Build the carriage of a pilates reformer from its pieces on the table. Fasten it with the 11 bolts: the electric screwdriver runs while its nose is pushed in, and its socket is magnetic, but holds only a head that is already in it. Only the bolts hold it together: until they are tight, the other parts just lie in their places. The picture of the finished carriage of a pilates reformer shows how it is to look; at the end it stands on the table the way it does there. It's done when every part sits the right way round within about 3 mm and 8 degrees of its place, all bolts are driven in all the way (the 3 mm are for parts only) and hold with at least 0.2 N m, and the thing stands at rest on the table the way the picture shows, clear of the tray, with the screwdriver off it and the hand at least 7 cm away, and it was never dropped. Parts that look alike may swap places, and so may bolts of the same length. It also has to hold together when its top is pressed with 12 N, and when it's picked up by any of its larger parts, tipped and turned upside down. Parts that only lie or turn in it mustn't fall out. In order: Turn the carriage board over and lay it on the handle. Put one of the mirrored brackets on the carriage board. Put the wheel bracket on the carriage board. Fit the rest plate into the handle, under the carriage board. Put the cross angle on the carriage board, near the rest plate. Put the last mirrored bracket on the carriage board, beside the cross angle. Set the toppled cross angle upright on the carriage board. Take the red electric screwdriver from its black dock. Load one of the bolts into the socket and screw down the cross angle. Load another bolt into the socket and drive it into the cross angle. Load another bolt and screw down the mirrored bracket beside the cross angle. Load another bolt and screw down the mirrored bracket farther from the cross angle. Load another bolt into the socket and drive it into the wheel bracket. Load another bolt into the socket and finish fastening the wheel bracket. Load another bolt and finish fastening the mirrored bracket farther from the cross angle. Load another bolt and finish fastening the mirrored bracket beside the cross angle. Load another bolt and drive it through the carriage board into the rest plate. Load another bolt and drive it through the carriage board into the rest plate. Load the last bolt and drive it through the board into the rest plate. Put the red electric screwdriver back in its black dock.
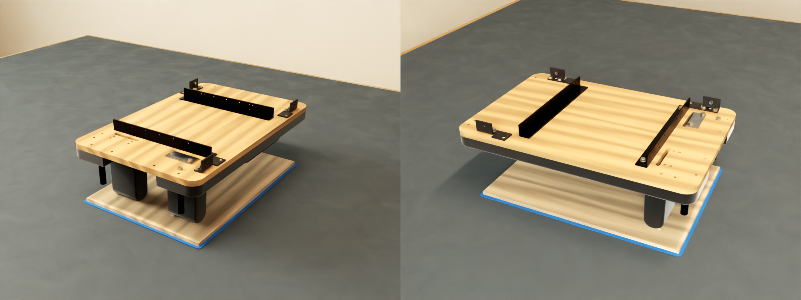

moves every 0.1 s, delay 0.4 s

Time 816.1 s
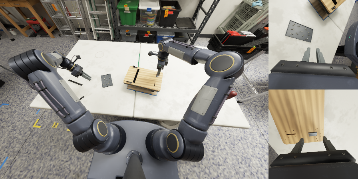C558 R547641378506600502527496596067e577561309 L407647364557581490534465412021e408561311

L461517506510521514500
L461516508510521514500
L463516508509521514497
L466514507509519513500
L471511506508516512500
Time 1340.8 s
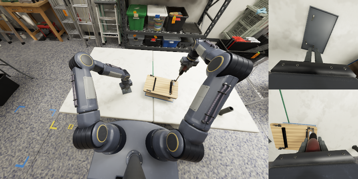C558 R600640381499600501599501489035e581558307 L480692366500600500589500546010e434578335

R500505499
hold
hold
R499504498
hold
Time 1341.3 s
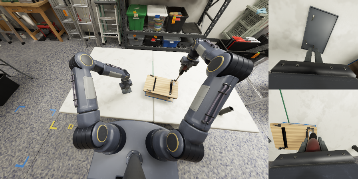C558 R600640381499600501599501489035e581558307 L480692366500600500589500546010e434578335

R499505498
R500505498
hold
hold
hold
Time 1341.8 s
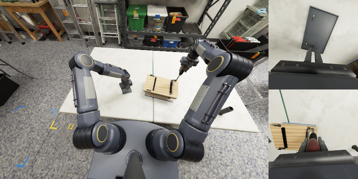C558 R600640381500600501599501489035e581558308 L480692366500600500589500546010e434578335

hold
hold
hold
hold
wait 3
R500505498
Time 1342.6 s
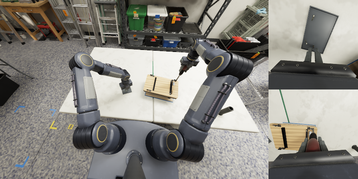C558 R600640381499600501599501489035e581558308 L480692366500600500589500546010e434578335

hold
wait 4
R500502498
R499499498500500499500
R492499494502500493500
R483501490505500486500
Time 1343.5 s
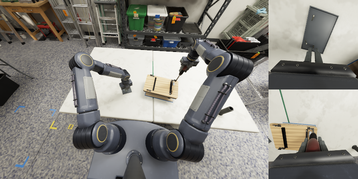C558 R600640381499600501599501489035e581558307 L480692366500600500589500546010e434578335

R476503487508500481500
R473507486509500479500
R473510486508500479500
R476511487507500482500
R484508491504500488500
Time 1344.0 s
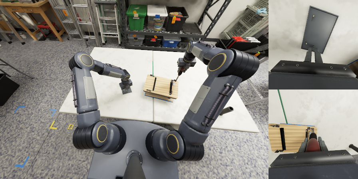C558 R595640378514599507599487489035e576552304 L479692366500600500589500546010e434578335

R493503495501501496500
R501495498498501502500
R504487499497501505500
R506484501497501506500
R503485502498500506500
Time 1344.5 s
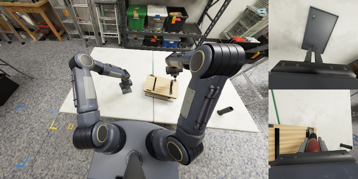C558 R583643373546586522589457485035e554543299 L480692366500600500589500546010e434578335

R496486501497500507500
R486487499497500507500
R472489497497500507500
R459490494497499507500
R452492492498499506500
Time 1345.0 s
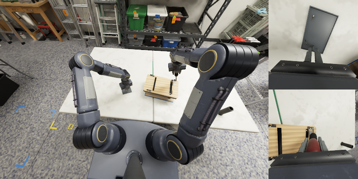C558 R584638374537591517593465486035e559542297 L480692366500600500589500546010e434578335

R450494491498500506500
R448495491497500506500
R448495492497500506500
R450495492497500505500
R448495491498500506500
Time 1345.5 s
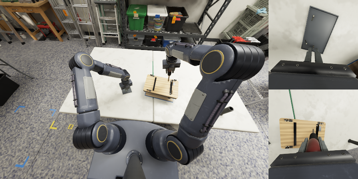C558 R566633371525596512596476488035e559541295 L480692366500600500589500546010e434578335

R449495490498500506500
R450496490497500506500
R451496491497500506500
R451496492498500506500
R453495493498500506500
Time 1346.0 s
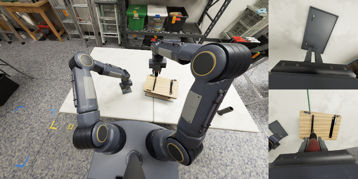C558 R539631367515599507598486489035e552540295 L480692366500600500589500546010e434578335

R454494493497500506500
R461495494498500505500
R468496495499500504500
R482497497
R494498499500500501500
